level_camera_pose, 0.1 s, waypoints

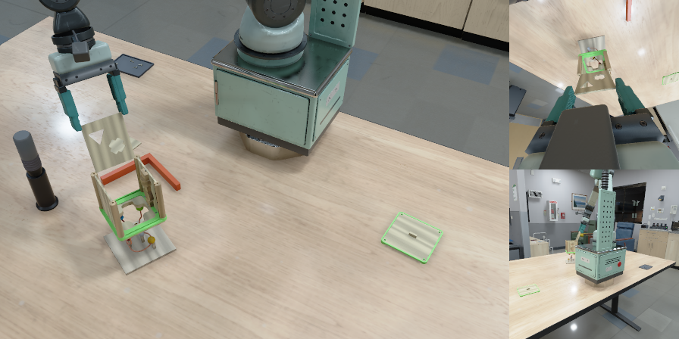R -272 607 759, 19 94 -30, 82 2 57, 77. Camera 893, 1 70 72, 100 -1 0
R432652440519594470582502557077

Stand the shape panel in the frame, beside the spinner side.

R433651438513596476584502555067
